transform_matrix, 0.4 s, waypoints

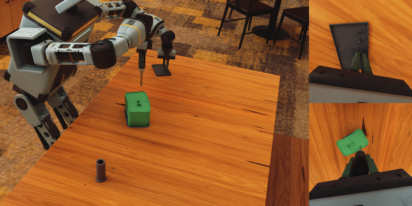R 453 55 1059, 1 1 -100, -23 97 1, 34. L 444 543 785, 0 0 -100, 96 27 0, 7. Base. Camera 998 -1535 1923, -24 80 -55, 95 32 6
right matrix: -0.973 -0.229 0.005 0.453 -0.229 0.973 0.007 0.055 -0.007 0.005 -1.000 1.059; gripper: 0.034
left matrix: -0.271 0.963 0.000 0.444 0.963 0.271 -0.002 0.543 -0.002 -0.001 -1.000 0.785; gripper: 0.007
base: 0.000 0.000 0.000

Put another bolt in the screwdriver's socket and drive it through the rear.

right matrix: -0.973 -0.229 0.005 0.453 -0.229 0.973 0.007 0.055 -0.007 0.006 -1.000 1.060; gripper: 0.000
left matrix: -0.275 0.962 0.001 0.444 0.962 0.275 -0.002 0.544 -0.002 0.000 -1.000 0.775; gripper: 0.009
